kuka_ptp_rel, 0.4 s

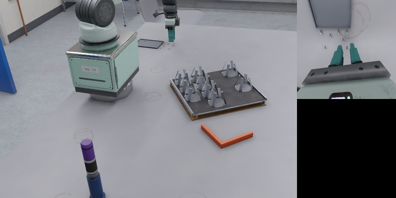R joints -71 69 14 71 -20 42 84, 108 552 33, 0 0 -100, -14 99 0, 24. Camera 714 -1230 812, -34 78 -52, 93 36 -7

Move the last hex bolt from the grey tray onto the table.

PTP_REL {A1 -0.19, A2 -0.46, A3 6.66, A4 3.29, A5 -9.64, A6 0.19, A7 -19.61}
